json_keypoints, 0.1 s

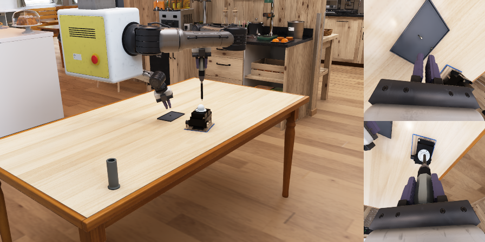R 535 -141 330, 2 1 -100, 61 -79 0, 30. L 523 82 82, 36 -9 -93, 57 -77 29, 9. Base. Camera -1072 -1215 733, 75 57 -34, 59 -80 -3
{"right": {"points": [532.2, -142.7, 449.7, 519.3, -121.2, 329.7, 549.9, -161.3, 329.8]}, "left": {"points": [479.6, 92.0, 193.1, 531.1, 70.4, 86.0, 514.7, 92.8, 77.5]}, "base": [0.0, 0.0, 0.000]}

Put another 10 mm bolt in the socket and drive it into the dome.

{"right": {"points": [534.5, -158.9, 431.6, 531.2, -149.4, 311.6, 542.5, -165.9, 311.7]}, "left": {"points": [494.8, 91.7, 192.9, 539.8, 80.1, 81.3, 514.9, 94.1, 73.7]}}
